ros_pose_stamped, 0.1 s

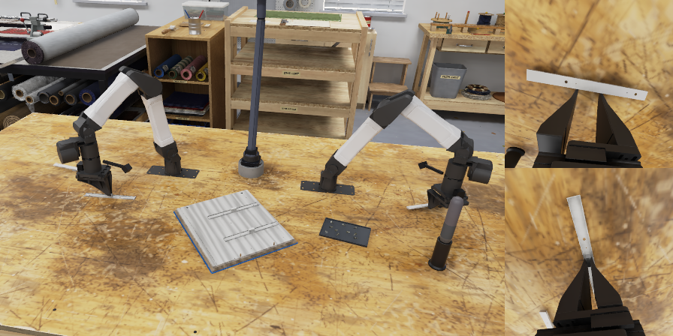R 273 -458 18, 0 0 -100, 100 7 0, 7. L 131 665 18, 0 0 -100, -40 92 0, 36. Camera 1373 222 798, -86 -14 -49, -17 99 2
right_pose: {position: {x: 0.2730, y: -0.4581, z: 0.0181}, orientation: {x: 0.683, y: 0.730, z: 0.000, w: 0.002}}
right_gripper: {position: 0.0067}
left_pose: {position: {x: 0.1306, y: 0.6646, z: 0.0183}, orientation: {x: 0.203, y: -0.979, z: 0.000, w: 0.002}}
left_gripper: {position: 0.0355}

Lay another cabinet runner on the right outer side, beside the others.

right_pose: {position: {x: 0.2727, y: -0.4580, z: 0.0181}, orientation: {x: 0.684, y: 0.730, z: 0.000, w: 0.003}}
right_gripper: {position: 0.0027}
left_pose: {position: {x: 0.1229, y: 0.6610, z: 0.0216}, orientation: {x: 0.203, y: -0.979, z: 0.000, w: 0.002}}
